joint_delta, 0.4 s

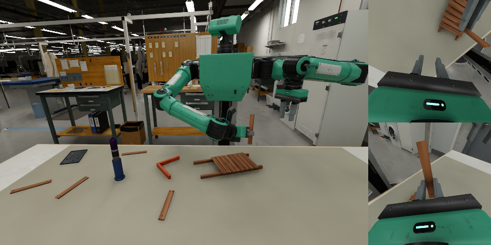R joints 72 9 -92 69 -31 72 -113, 494 158 173, -69 65 -31, 59 76 28, 19. L joints 84 61 -77 117 92 -98 8, 506 300 267, 0 -2 -100, -74 -67 1, 32. Torso joints 639. Base. Camera 1326 107 515, -90 -29 -33, -30 95 -4

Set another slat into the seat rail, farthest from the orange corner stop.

R582439432524316482393481 L510502486504497501501500 T502 B500500500
